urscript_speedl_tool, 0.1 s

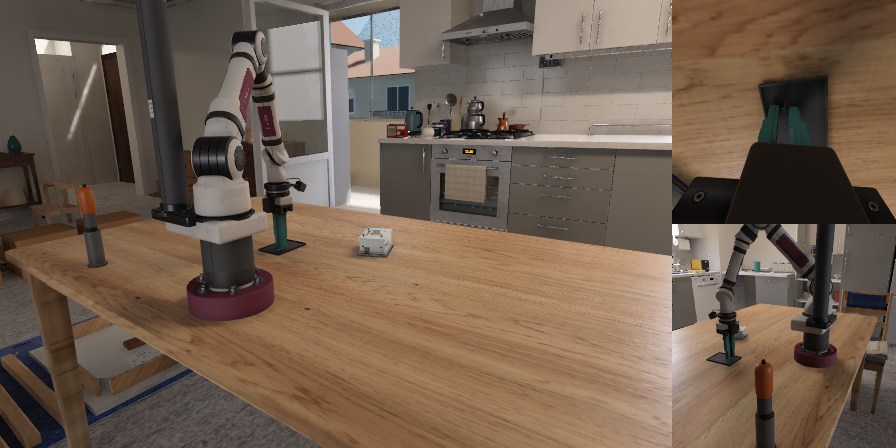R -162 355 1172, 0 100 0, -64 0 77, 12. Camera 372, -1 25 97, 100 3 0

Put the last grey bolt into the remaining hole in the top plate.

speedl(in_tool([0.000, 0.000, 0.000, 0.00, 0.00, 0.00]), a=5)
rq_move(217)
